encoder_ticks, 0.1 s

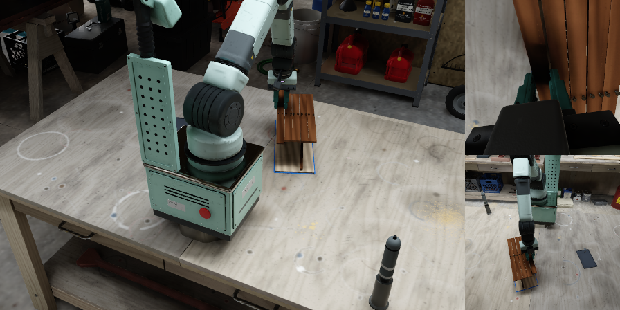R joints 8 43 11 107 -12 25 -11, 492 -21 142, 10 3 -99, 38 -93 1, 23. Camera -927 -554 1003, 72 37 -58, 45 -89 -1
2138,2536,2169,3268,1907,2336,1918,23

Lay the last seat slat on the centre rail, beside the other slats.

2139,2538,2169,3268,1906,2335,1918,0
